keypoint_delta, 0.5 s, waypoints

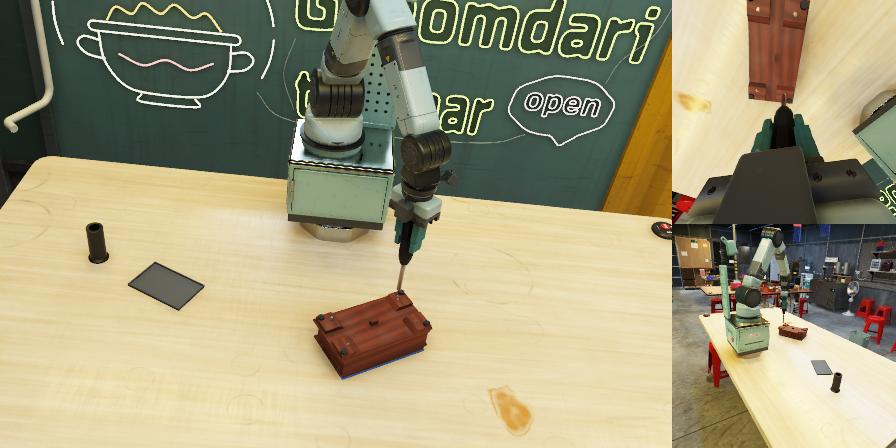R 234 910 1133, 0 100 0, -71 0 70, 29. Camera 1917, 6 61 79, 100 -9 0

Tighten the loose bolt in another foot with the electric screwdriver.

R505518506477500520519500480
